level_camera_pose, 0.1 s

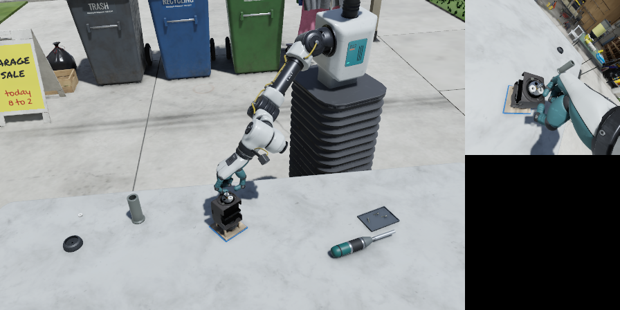R -54 858 995, 0 100 0, -96 0 -29, 9, tips 18 30 106, 18 64 108, 6 44 74, -10 40 66, -22 39 60. Base. Camera 1750, -3 58 81, 100 6 0
R487715499500600500404500471009t500500500i500500500m500500500r500500500l500500500 B500500500

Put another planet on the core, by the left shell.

R486715499500600500404500471009
